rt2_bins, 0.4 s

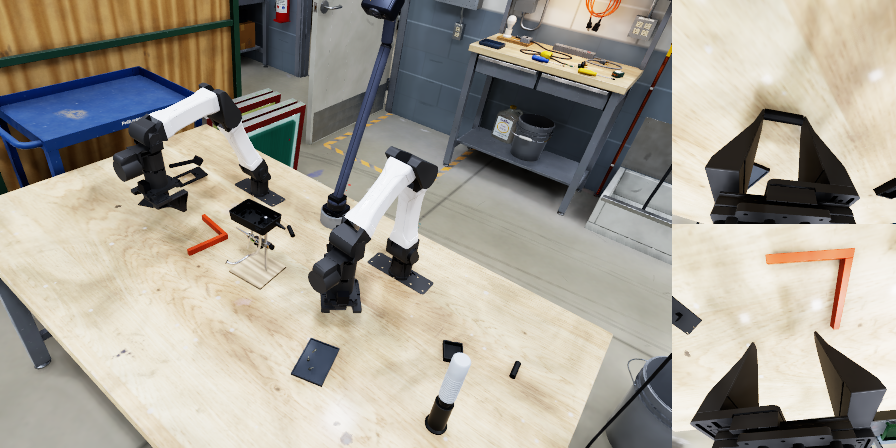R 398 -296 115, -4 1 -100, -2 100 1, 75. L 303 249 25, 1 0 -100, -68 73 0, 49. Camera 1019 725 921, -65 -46 -60, -63 77 9

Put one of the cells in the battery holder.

0 128 128 128 128 128 128 0 129 159 149 132 133 166 106
